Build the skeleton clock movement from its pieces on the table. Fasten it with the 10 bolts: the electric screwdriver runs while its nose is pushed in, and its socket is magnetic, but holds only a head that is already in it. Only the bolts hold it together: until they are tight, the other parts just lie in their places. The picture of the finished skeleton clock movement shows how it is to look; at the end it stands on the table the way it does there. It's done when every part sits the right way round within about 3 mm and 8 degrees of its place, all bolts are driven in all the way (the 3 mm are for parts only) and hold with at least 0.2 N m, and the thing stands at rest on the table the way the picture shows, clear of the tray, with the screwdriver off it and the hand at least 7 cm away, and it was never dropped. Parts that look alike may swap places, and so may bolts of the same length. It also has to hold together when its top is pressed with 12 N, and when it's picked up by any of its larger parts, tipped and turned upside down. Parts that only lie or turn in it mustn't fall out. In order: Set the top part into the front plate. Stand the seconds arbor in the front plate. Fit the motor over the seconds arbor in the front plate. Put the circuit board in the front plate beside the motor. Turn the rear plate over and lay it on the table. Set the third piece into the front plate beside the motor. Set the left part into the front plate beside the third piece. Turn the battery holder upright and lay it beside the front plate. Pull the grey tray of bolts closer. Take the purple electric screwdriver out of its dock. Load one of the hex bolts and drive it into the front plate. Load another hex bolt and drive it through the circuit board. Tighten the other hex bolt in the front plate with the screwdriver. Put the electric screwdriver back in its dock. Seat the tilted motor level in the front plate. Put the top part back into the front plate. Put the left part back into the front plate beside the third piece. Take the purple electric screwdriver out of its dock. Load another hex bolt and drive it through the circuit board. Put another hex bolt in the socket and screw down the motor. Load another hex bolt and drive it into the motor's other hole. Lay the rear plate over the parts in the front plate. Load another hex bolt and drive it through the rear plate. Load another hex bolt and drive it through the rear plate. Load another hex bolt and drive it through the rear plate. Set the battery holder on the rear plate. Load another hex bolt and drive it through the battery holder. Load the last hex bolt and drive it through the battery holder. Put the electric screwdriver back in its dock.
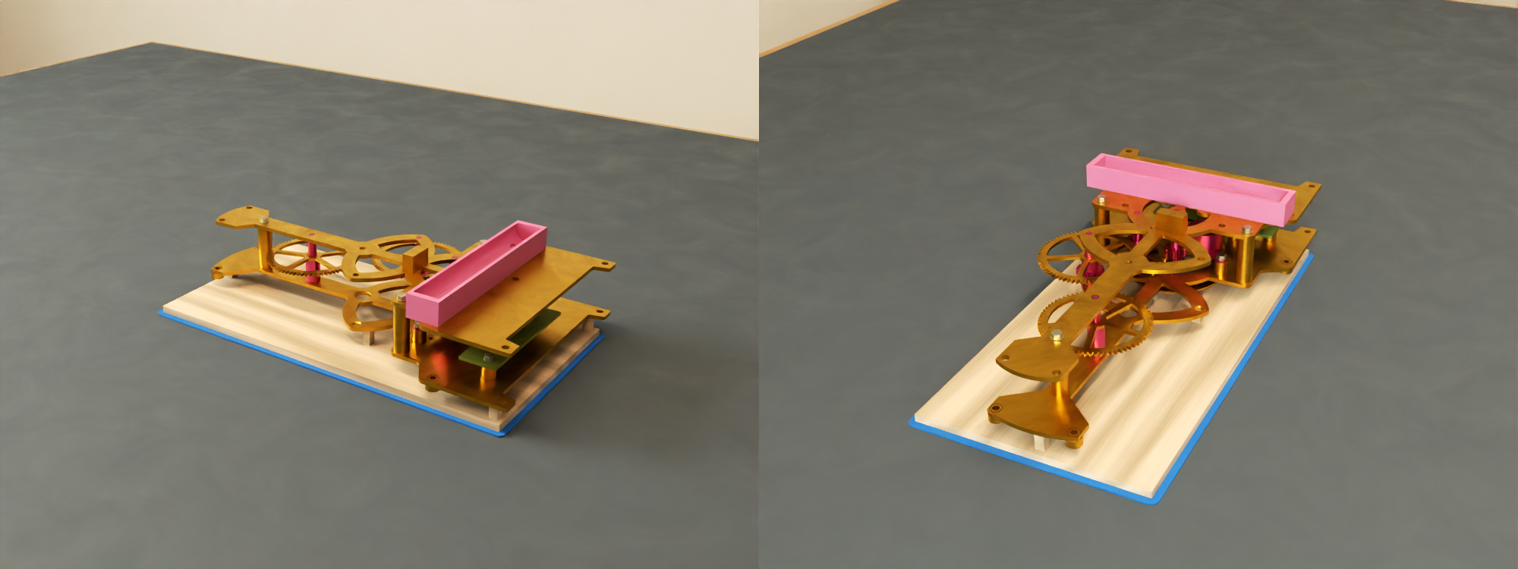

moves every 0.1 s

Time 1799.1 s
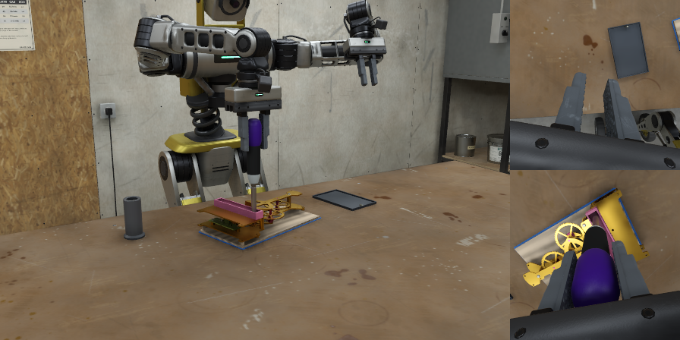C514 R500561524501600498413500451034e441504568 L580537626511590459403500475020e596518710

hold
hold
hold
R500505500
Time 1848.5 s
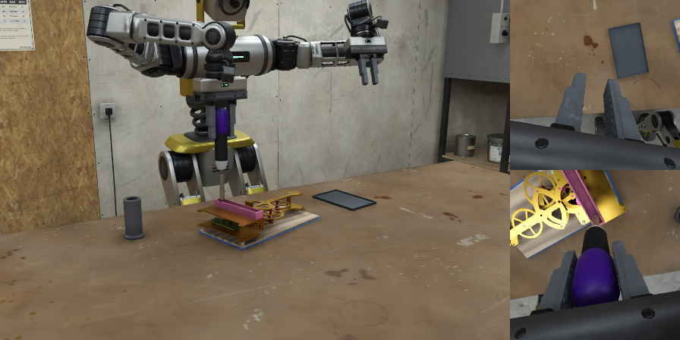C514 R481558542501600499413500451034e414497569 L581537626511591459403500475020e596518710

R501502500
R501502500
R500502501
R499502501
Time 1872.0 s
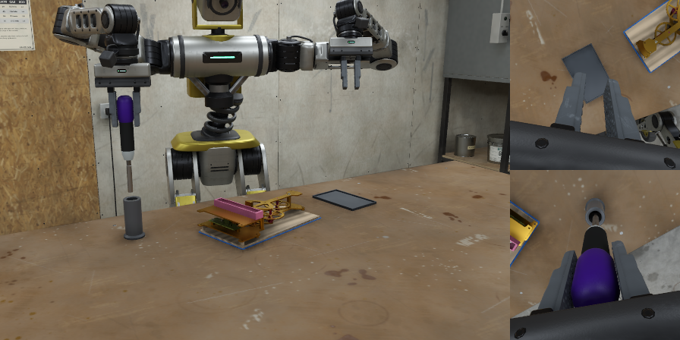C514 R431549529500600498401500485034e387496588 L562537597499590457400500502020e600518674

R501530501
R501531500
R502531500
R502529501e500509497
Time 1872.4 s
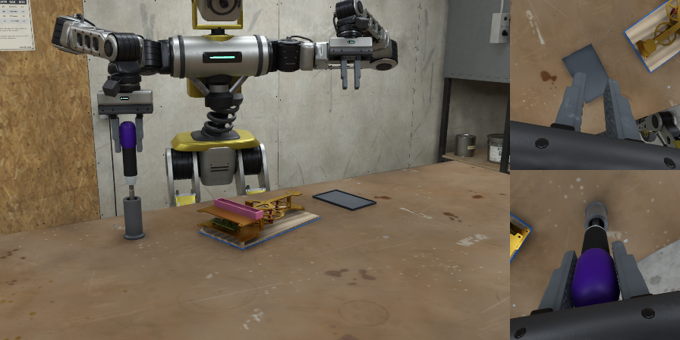C514 R432563530500600498401500485034e386502587 L562537597499590457400500502020e600518674

R501526501
R500520501
R500514500
R499507500
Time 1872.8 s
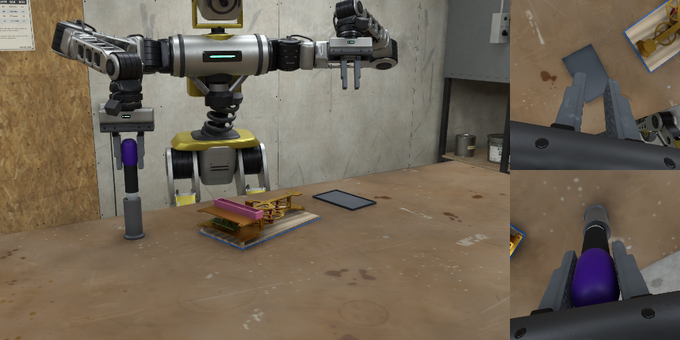C514 R432573530500600498401500485034e386505586 L562537597499590457400500502020e600518675

R500504500
R500502500500500499500
hold
hold
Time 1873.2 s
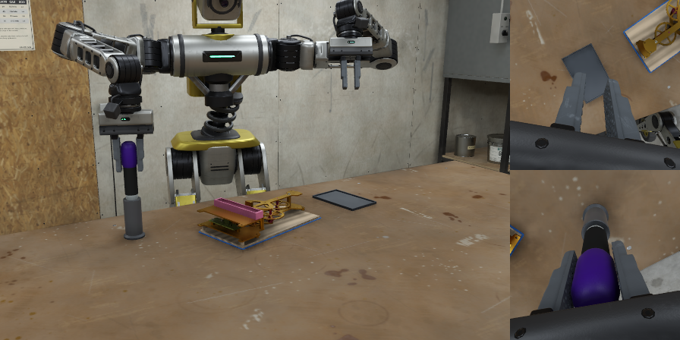C514 R431574530500600498401500485034e386506586 L562537597499590457400500502020e600518675

hold
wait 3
R501500499499500500528
hold
hold
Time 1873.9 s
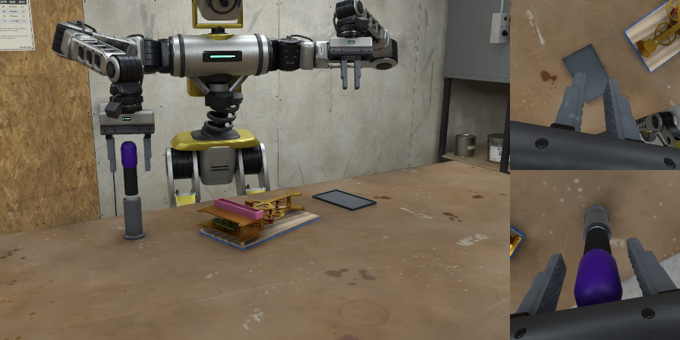C514 R432574530500600497401500485062e386506586 L562537597499590457400500502020e600518675

hold
R499496501
R499483500
R499469500
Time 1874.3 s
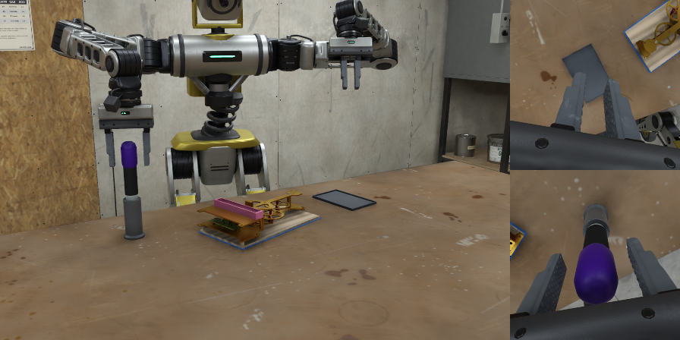C514 R432569530500600497401500485062e386505586 L562537597499590457400500502020e600518675

R500459500
R500457499
R500461499
R500469500501500500500e505486503
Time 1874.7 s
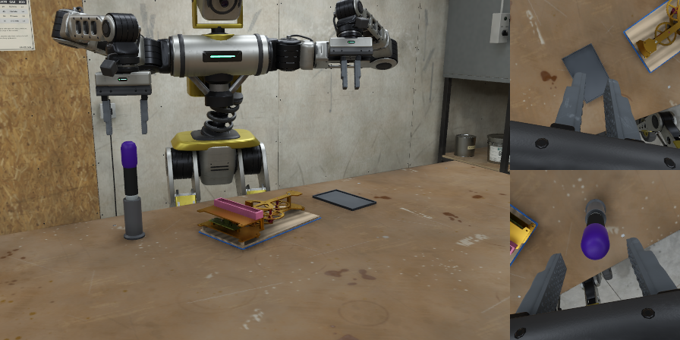C514 R431552530500600497401500485062e386498588 L562537597499590457400500502020e600518675

R501478500
R501485500
hold
R500498500
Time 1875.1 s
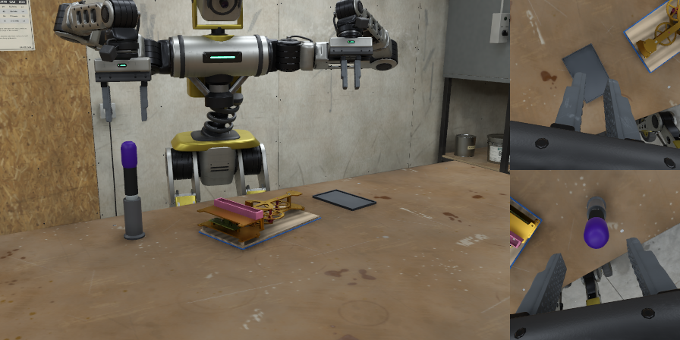C514 R432546530500600498401500485062e388495588 L562537597499590457400500502020e600518674

hold
hold
hold
hold
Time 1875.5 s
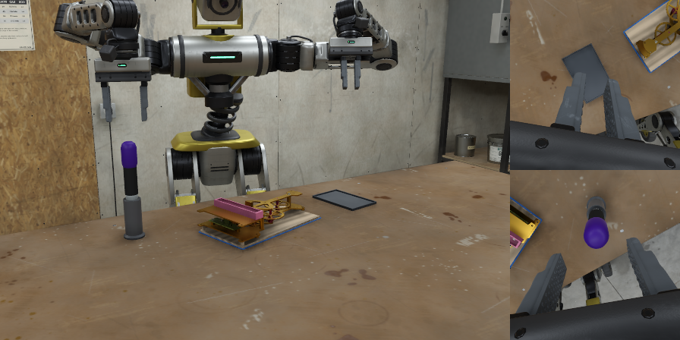C514 R432546530500600498401500485062e388495588 L562537597499590457400500502020e600518674

hold
hold
hold
hold
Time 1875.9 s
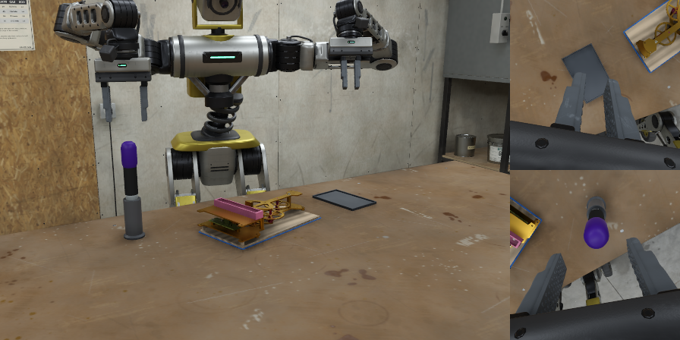C514 R432546530500600498401500485062e388495588 L562537597499590457400500502020e600518674

done
